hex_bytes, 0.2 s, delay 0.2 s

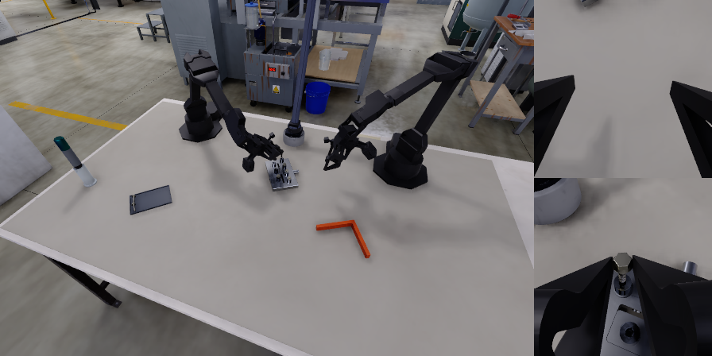R 38 660 809, 67 62 41, 56 -5 -83, 13. L 211 625 698, -30 95 10, 34 1 94, 66. Camera 738, -1 71 71, 100 2 0

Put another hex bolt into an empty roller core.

7FB7FB806800800800DCC800800800800800800000
